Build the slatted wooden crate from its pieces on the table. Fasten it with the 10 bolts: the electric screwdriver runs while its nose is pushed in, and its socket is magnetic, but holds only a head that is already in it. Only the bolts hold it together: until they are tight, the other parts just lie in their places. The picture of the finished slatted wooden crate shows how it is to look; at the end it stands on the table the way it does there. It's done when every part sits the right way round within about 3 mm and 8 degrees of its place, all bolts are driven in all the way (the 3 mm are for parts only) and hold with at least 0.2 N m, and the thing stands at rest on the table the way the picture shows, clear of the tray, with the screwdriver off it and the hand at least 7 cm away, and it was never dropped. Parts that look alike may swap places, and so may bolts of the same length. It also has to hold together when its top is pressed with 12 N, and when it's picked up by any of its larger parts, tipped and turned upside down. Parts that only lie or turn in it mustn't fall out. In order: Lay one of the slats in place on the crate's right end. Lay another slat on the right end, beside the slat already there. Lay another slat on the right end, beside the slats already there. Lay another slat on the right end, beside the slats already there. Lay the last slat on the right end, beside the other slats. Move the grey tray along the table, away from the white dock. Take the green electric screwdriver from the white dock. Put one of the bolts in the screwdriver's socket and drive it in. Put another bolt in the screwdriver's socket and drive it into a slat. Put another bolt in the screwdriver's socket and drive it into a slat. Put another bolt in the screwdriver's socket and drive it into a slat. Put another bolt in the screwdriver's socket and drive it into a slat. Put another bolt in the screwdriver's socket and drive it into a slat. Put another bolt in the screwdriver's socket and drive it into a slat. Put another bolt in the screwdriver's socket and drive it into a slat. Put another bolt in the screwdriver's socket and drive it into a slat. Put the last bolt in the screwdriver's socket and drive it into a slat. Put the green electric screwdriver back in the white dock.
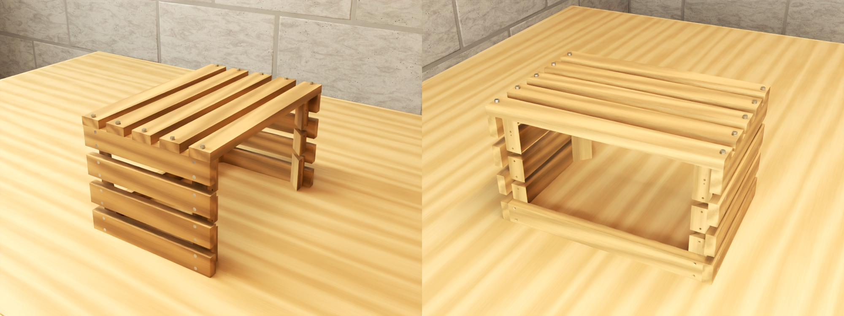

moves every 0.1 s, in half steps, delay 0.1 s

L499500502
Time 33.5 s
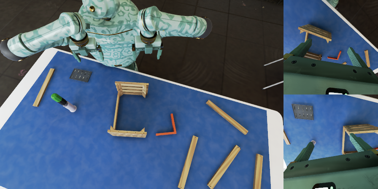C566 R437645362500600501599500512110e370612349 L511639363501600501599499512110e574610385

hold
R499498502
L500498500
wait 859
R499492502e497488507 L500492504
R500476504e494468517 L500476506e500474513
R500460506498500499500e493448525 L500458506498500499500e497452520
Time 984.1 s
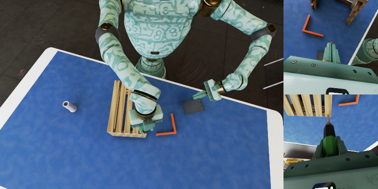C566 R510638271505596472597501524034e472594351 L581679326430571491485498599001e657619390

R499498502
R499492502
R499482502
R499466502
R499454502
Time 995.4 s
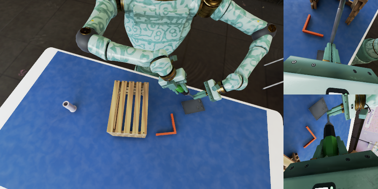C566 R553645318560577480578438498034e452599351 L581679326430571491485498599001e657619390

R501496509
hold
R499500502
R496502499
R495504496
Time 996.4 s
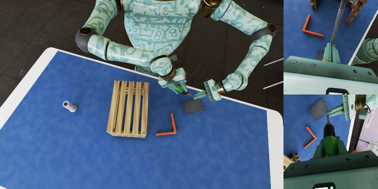C566 R553644318560577480579438498034e452599351 L581679326430571491485498599001e657619390

R499498504
R496502500
R493504502
R496502500
R502498501
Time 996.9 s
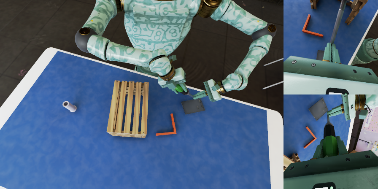C566 R553645318561576480578437498034e451600352 L581679326430571491485498599001e657619390

R506496502
hold
hold
hold
hold
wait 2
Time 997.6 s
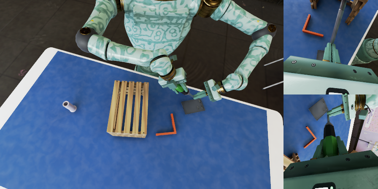C566 R553645318561577480578438498034e451599352 L581679326430571491485498599001e657619390

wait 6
R500498500496498499500
R502498501490488498500
R502496501482480496500
R503496503480476497500
R502494505478476496500 L497496501500502500500
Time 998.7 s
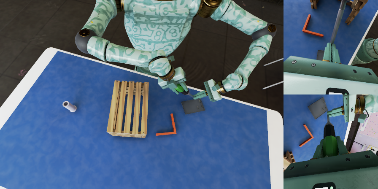C566 R554644318564574480577437511034e450601352 L581679326430571491485498599001e657619390

R503498503478476496500
R502498501480474497500
R503498499480474497500 L499498502
R502500501480476497500
R504498501480476497500
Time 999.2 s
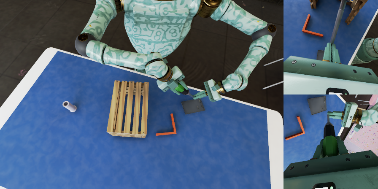C566 R555644318571568482568441543034e447608352 L581679326430571491485498599001e657619390

R503496503478476496500
R505494504478476496500
R504494506478476496500
R504496506478476496500
R503498503480474497500
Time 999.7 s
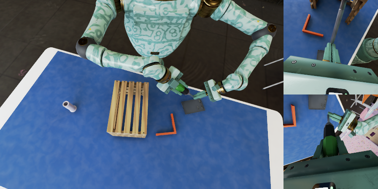C566 R555643319576564486555449566034e446612353 L581679326430571491485498599001e657619390

R501498503480474497500
R501498503482478496500
R501498503488488498500
R501496503496496499500
hold
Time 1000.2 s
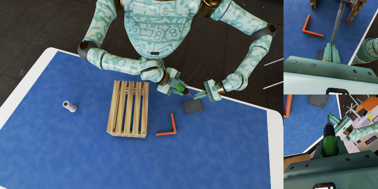C566 R556643319579560491540459582034e446617353 L581679326430571491485498599001e657619390

hold
hold
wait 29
L497500501500500500514
L497500501500500500507
hold
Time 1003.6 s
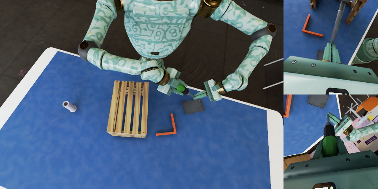C566 R556643319579560491541459582034e446617353 L581679326430571491485498599015e657619390

hold
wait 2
L502498501
R497496501 L506494502
R495494502 L509490503
R489486500500500500500 L514488503499496497500
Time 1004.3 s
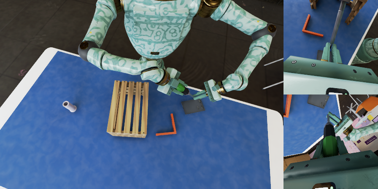C566 R556643319579560491541459582034e445617354 L582678326430571491485498599007e657618391

R482480496499500502500 L518490503500490496500
R474476488499502504500 L519498501502484494500
R465476479499504508500 L518508498503476491500
R459478468500506513500 L518518498505472487500
R453478459499508515500 L516524497504468484500
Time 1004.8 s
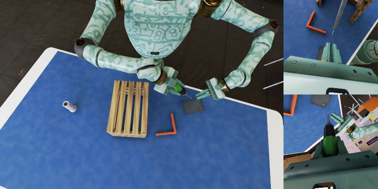C566 R551639316577563490543461581034e443613354 L586678325435574484474497596007e659617394

R450480456498510516500 L516526497506466485500
R448482455497510518500 L516526497507468486500
R450482456497508518500 L516526497507468486500
R451484454497508518500 L514526497507466486500
R451484454497510518500 L513524499509466486500
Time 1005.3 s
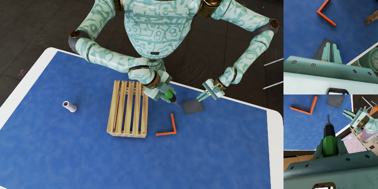C566 R536634303563576483556471577034e442603354 L591686324454584471444498583007e659617394

R449482453499510519500 L515526499509466486500
R448480455499510519500 L517526500511466489500
R448482455499510519500 L517526500512466490500
R449482453499510519500 L516526502512466490500
R450482456502508518500 L515526501512468490500
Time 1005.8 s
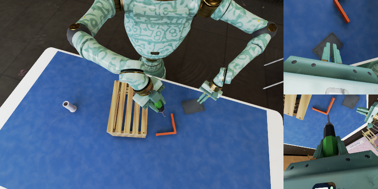C566 R523630292548585479566481573034e444596354 L595693323472591469422498563007e658618391

R450484458502508518500 L515524501512468490500
R448484457501510520500 L516524504514466492500
R448488455501510520500 L513524505515466493500e485504477
R450494458501510520500 L514524503515468495500
R455502460500508517500 L514524503515468495500
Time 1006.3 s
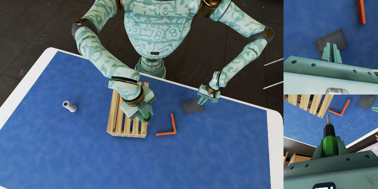C566 R508627278528593478575493566034e455590352 L600701323489596475406498533007e653621384

R462508465501506515500 L513526505515468495500
R471510474500506511500 L513524505515468495500
R483510487500504506500 L511524504516468497500
R491508497 L511524504515466499500
R497504501 L509524503515466499500
